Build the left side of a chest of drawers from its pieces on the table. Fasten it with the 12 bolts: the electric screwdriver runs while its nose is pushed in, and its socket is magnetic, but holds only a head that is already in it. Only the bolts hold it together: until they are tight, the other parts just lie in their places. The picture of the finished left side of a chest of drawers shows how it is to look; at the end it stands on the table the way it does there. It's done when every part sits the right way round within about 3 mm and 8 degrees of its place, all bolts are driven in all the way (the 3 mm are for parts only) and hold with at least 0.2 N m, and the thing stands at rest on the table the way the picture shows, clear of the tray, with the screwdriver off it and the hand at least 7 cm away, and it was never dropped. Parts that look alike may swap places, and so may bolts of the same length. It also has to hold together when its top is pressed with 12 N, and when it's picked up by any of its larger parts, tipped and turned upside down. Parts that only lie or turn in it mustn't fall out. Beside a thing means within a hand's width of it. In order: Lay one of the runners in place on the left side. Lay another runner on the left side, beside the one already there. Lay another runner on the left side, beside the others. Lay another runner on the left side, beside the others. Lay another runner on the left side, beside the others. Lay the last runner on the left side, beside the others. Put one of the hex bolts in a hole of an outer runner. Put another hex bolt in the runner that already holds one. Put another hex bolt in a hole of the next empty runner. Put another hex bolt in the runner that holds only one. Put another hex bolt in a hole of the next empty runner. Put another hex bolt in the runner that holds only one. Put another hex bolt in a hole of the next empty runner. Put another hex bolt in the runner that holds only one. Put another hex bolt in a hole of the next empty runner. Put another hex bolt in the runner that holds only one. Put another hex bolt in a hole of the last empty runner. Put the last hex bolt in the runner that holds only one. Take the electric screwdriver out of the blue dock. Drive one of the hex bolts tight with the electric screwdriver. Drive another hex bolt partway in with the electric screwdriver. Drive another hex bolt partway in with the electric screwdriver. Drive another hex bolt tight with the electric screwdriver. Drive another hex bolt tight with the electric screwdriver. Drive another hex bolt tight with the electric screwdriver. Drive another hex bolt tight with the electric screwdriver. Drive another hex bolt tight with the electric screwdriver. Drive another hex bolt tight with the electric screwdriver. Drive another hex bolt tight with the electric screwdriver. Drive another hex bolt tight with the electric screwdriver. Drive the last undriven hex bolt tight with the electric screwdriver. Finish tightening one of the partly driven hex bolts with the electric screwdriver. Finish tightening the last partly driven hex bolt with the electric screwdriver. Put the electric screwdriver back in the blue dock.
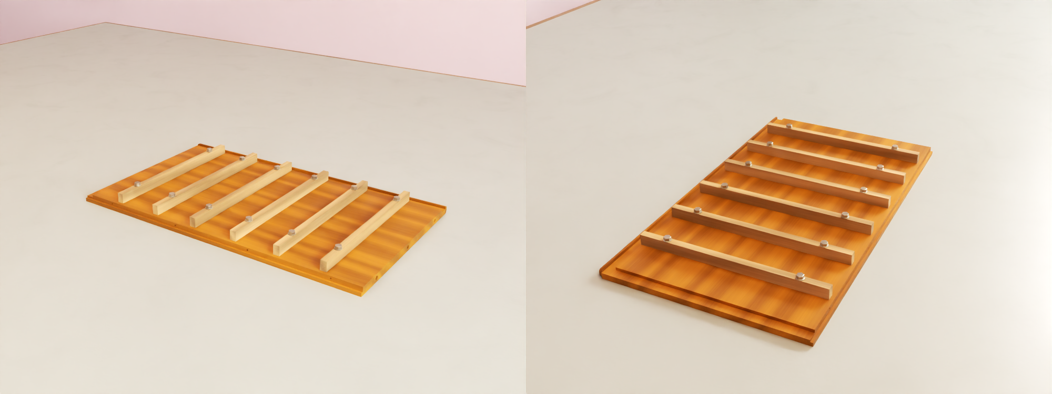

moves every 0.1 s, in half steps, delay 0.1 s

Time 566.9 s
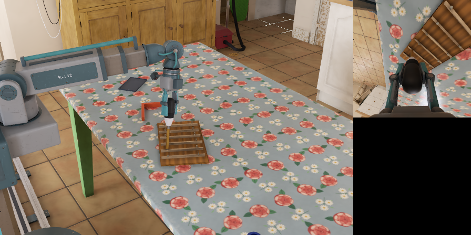C530 R488689591492595469569527567036e468635599

R506506526479500505500
R505498518485500504500
R503480510496500502500
R502460504507500497500
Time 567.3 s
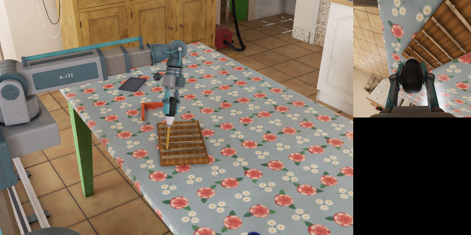C530 R489689595489590459568537564036e471639609

R500454497521500495500
R497458493530500492500
R497470490536500491500
R497480490537500489500
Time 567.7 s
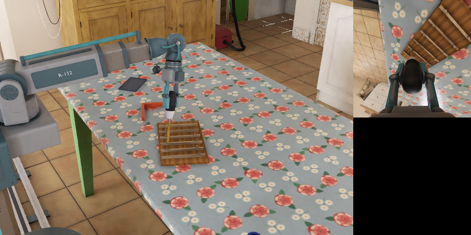C530 R489683595492595470569527567036e470632606

R495488489536500491500
R498494489531500490500
R498500489527500492500
R497506490522500493500
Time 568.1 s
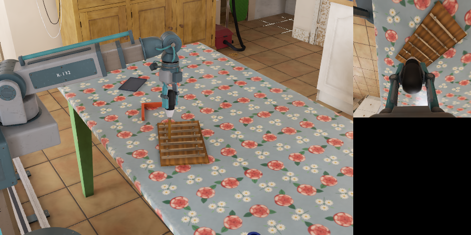C530 R488681593498599489570509571036e466628594

R497512493518500495500
R496516495
R500514497507500497500
R500508497
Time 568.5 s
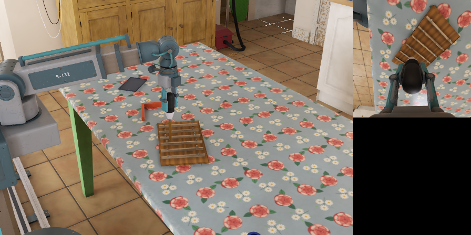C530 R488683592500600499570501572036e464629588

hold
hold
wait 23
R496498499
R487500498
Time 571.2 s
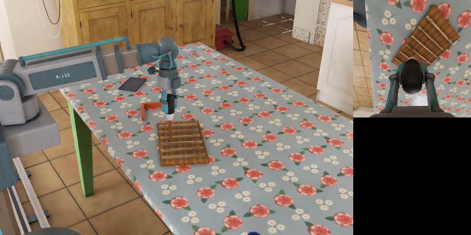C530 R488684592501600500570500572036e463630587

R481500499
R480500501
R484500501
R492502501
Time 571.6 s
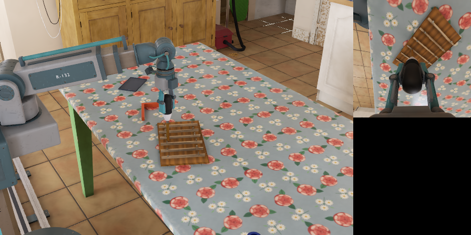C530 R485684592501600500570500572036e461630587

hold
R500502500
R500502500
R500502500
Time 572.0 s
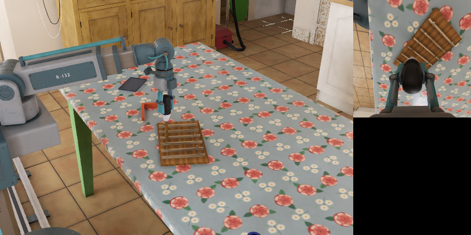C530 R484685592501600500570500572036e460631587

R498502499500522500500
R498502499500564500500
R500502500500600500500
R500502500500622500500
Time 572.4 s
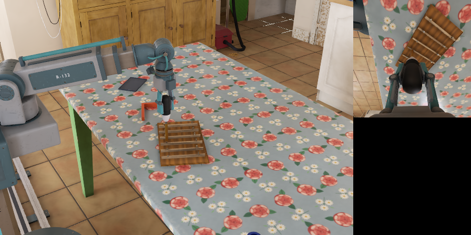C530 R484685592500600499582500557036e460631587

R502502501500630500500
R500502500500634500500
R500502500500612500500
R501500498500570500500
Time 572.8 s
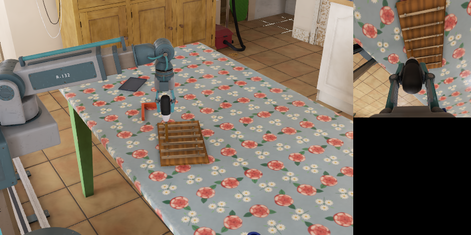C530 R484685592500600500599500487036e460631587

R501500498500510500500
R500500500500448500500
R500500500498402499500
R500500500500378497500
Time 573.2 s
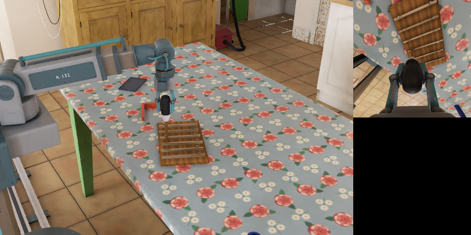C530 R484685592500600500599500485036e460631587

R500500500500368497500
R500500500501366498500
R499500502500390500500
R500498500500430500500
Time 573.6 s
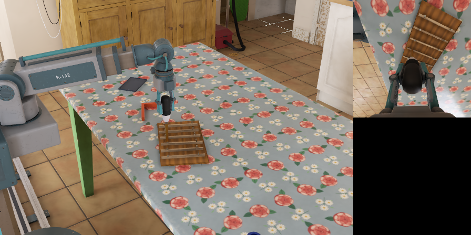C530 R484686592501600500583499555036e459631587

R500498500
hold
hold
hold
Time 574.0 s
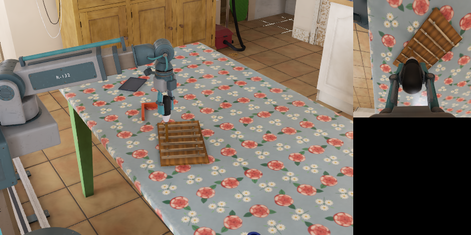C530 R484686592501600500570500572036e459631587

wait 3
R497498500
hold
R496498499
hold
R498500499
hold
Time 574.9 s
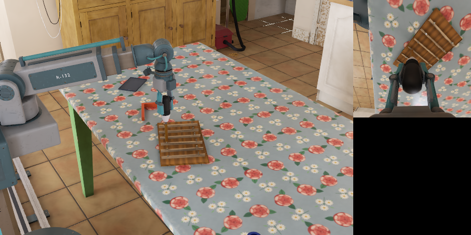C530 R484686592501600500570500572036e459631587

R500502500
R500504500
R500508500
R500510500
R500510500
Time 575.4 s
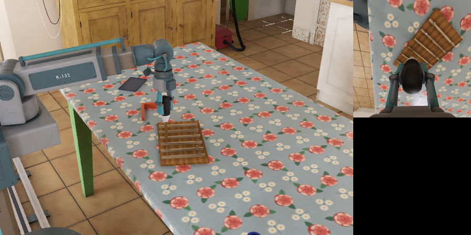C530 R484686592501600500570500572036e459632587

hold
R502508501
hold
hold
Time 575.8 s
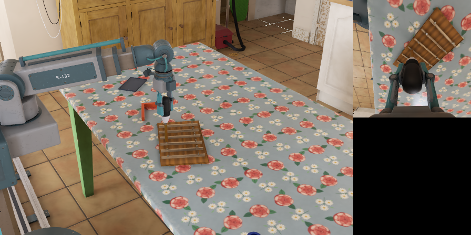C530 R483687592501600499570500572036e459632587

R500506500
hold
R500506500
hold
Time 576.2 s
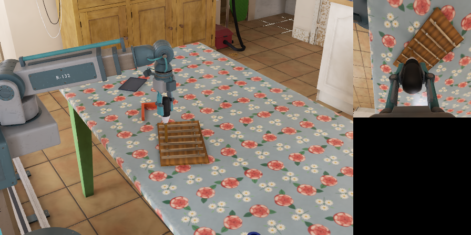C530 R483687592501600499570500572036e459632587

hold
hold
R500506503
hold
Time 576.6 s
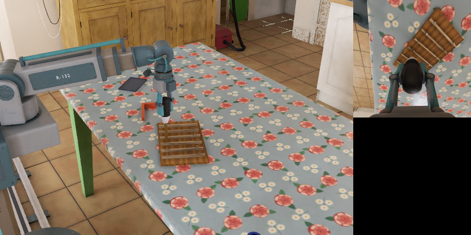C530 R483687592501600500570500572036e459632587

hold
R500506500
R500508500
hold
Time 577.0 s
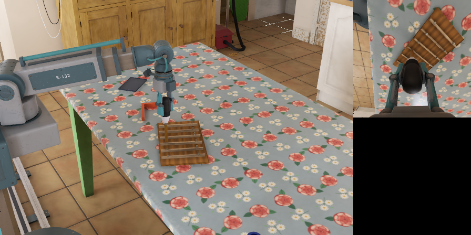C530 R483687592501600499570500572036e459633587

hold
hold
hold
hold
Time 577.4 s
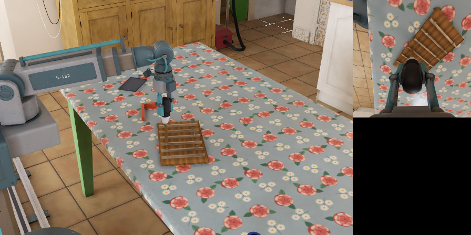C530 R483687592501600499570500572036e459633587

hold
hold
hold
hold
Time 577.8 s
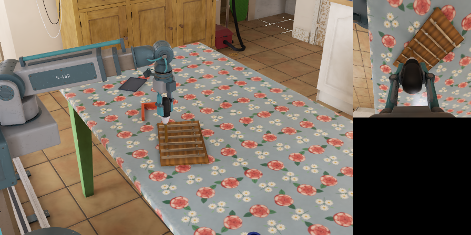C530 R483687592501600499570500572036e459633587

hold
hold
hold
hold
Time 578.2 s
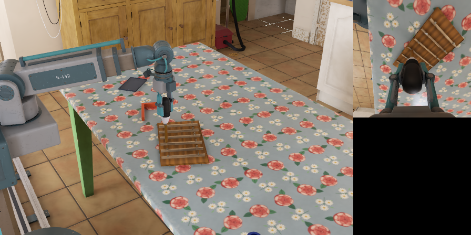C530 R483687592501600499570500572036e459633587

hold
hold
hold
hold
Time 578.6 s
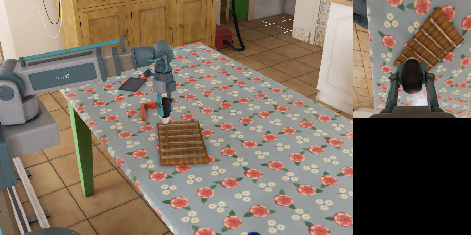C530 R483687592501600499570500572036e459633587

hold
hold
hold
hold
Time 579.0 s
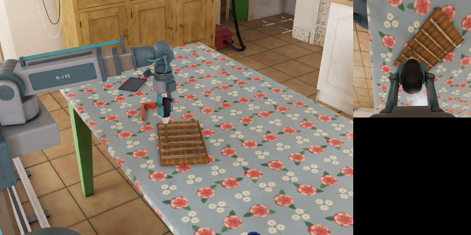C530 R483688592501600499570500572036e459633587

hold
hold
hold
hold
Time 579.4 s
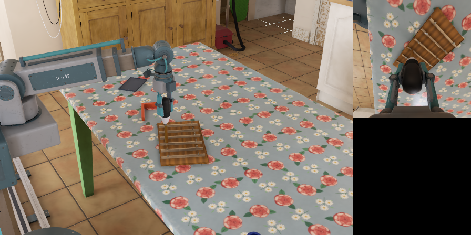C530 R483688592501600499570500572036e459633587

hold
hold
hold
hold
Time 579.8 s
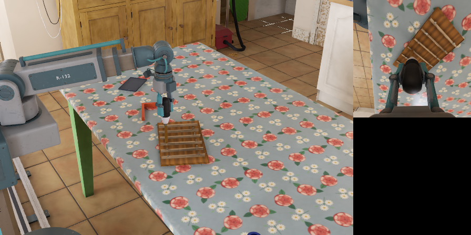C530 R483688592501600499570500572036e459633587

hold
hold
hold
hold
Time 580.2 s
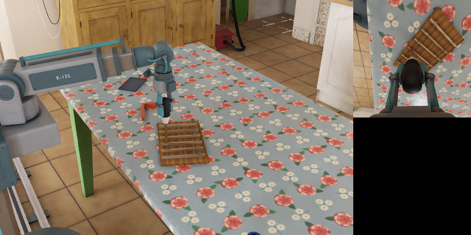C530 R483688592501600499570500572036e459633587

hold
hold
hold
R500504503500500500500
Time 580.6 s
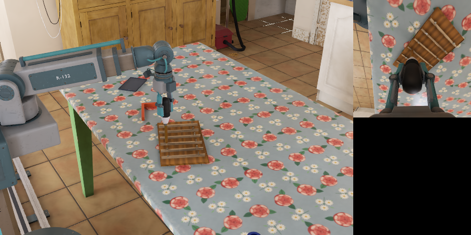C530 R483688592501600499570500572036e459633587

R502502504499500502500
R501500508494500501500
R504500515490500503500
R505502521485500504500
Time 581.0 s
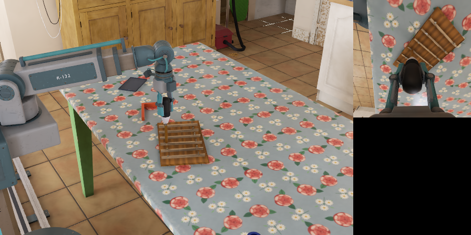C530 R484687592500600498570501572036e459633588

R508504527479500505500
R509506533474500506500
R510508539470500508500
R511510540467500509500
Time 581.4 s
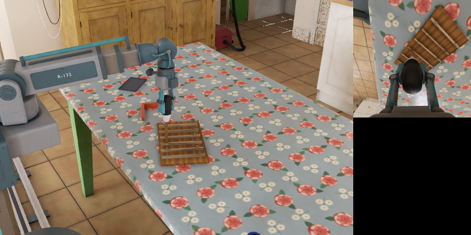C530 R485688596498599487570511571036e462633597

R511510540467500509500
R510512539470500508500
R510510534473500508500
R508508527477500506500
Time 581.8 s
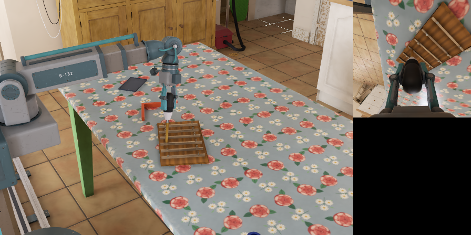C530 R486689603493595468569528567036e468636611

R507500522483500503500
R504486512492500501500
R499464504504500498500
R497452498515500496500
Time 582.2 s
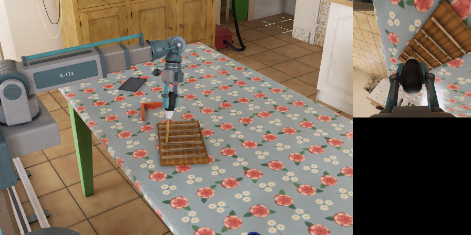C530 R488689607490590458568537564036e471638620

R496454492526500494500
R495464489535500493500
R496476488537500492500
R496486488536500491500
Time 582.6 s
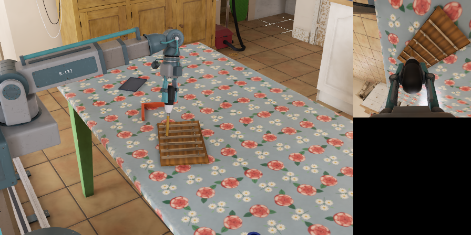C530 R487683606493595470569526568036e468631613

R498494489533500491500
R498500489530500492500
R499504492526500494500
R497510493521500495500
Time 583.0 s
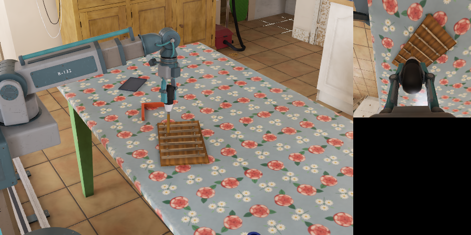C530 R487681604498599489570509571036e465628602

R501516496512500496500
R500516497507500497500
hold
R500504500
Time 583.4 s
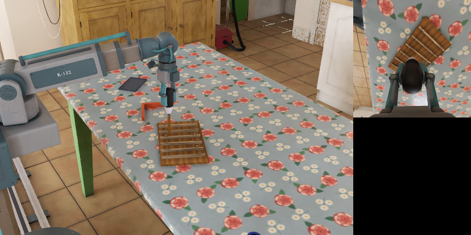C530 R487684603500600499570501572036e463629597

hold
hold
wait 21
R493498500
R484498498
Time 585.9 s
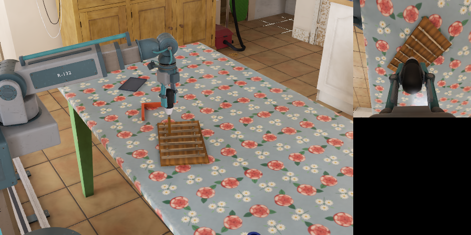C530 R487684603500600499570500572036e463630597

R477500498
R477500498
R482500497
R490500498
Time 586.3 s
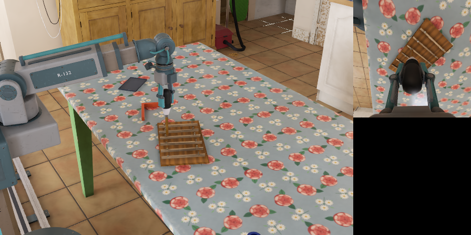C530 R484685603501600499570500572036e460630596

R496500499
R497502500
hold
R500502500
